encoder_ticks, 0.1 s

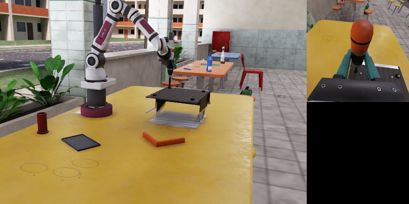R joints 0 20 115 45 81 26, 351 212 1022, 1 86 -50, 100 -1 0, 34. Camera 773 -1317 1193, -31 92 -23, 94 33 3
2043,2276,3357,2558,2973,2347,34

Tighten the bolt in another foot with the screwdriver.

2044,2292,3329,2536,2992,2380,1
